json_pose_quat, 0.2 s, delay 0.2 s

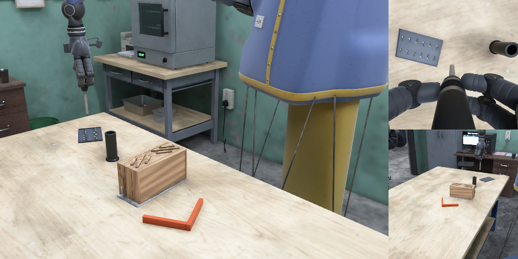R 756 -271 246, -3 1 -100, -5 100 1, 19, tips 0 -25 159, 15 18 160, -15 15 161. Base. Camera 939 1100 593, -39 -85 -37, -91 41 0
{"arm": {"position": [0.756, -0.271, 0.246], "rotation": [0.013, 0.025, -1.000, -0.003], "gripper": 0.019, "thumb": [0.000, -0.025, 0.159], "index": [0.015, 0.018, 0.160], "middle": [-0.015, 0.015, 0.161]}, "base": [0.000, 0.000, 0.000]}

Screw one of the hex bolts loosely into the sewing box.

{"arm": {"position": [0.768, -0.305, 0.232], "rotation": [0.010, -0.071, -0.997, -0.001], "gripper": 0.004, "thumb": [0.000, -0.012, 0.151], "index": [0.015, 0.006, 0.155], "middle": [-0.015, 0.004, 0.155]}}
